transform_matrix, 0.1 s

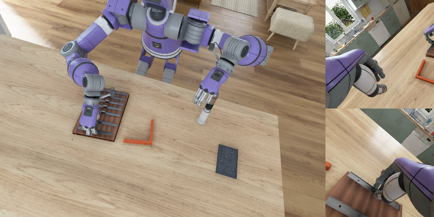R 622 -116 52, 0 0 -100, 99 10 0, 5, tips 15 36 125, 24 56 125, 6 56 126, -10 41 62. L 490 283 293, 16 -6 -98, -93 34 -17, 15, tips 15 -32 125, 24 -62 126, 7 -62 125, -10 -40 66. Base. Camera 1024 196 902, -59 -5 -81, -26 96 13
right matrix: -0.105 0.994 0.001 0.622 0.994 0.105 -0.002 -0.116 -0.002 0.001 -1.000 0.052; gripper: 0.005; thumb: 0.015 0.036 0.125; index: 0.024 0.056 0.125; middle: 0.006 0.056 0.126; ring: -0.010 0.041 0.062
left matrix: -0.341 -0.926 0.163 0.490 -0.940 0.335 -0.061 0.283 0.002 -0.174 -0.985 0.293; gripper: 0.015; thumb: 0.015 -0.032 0.125; index: 0.024 -0.062 0.126; middle: 0.007 -0.062 0.125; ring: -0.010 -0.040 0.066
base: 0.000 0.000 0.000

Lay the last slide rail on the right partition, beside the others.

right matrix: -0.122 0.992 0.009 0.623 0.992 0.122 0.003 -0.115 0.002 0.009 -1.000 0.047; gripper: 0.000; thumb: 0.015 0.041 0.123; index: 0.023 0.054 0.125; middle: 0.007 0.054 0.124; ring: -0.010 0.040 0.062
left thumb: 0.015 -0.031 0.124; index: 0.024 -0.061 0.126
